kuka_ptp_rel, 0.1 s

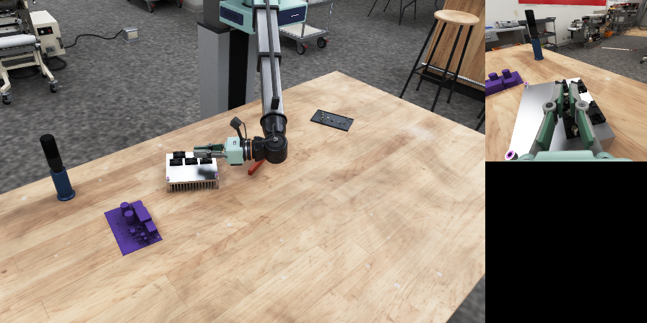R joints 38 71 239 239 -81 -92 -70, 598 -709 81, -67 -73 -13, -74 67 0, 8. Torso joints 685. Base. Camera 1339 -1187 723, -59 52 -61, 64 77 4

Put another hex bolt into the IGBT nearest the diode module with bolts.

PTP_REL {A1 0.00, A2 -0.12, A3 0.3, A4 0.3, A5 0.00, A6 0.02, A7 0.12}
GRIP(0.0)
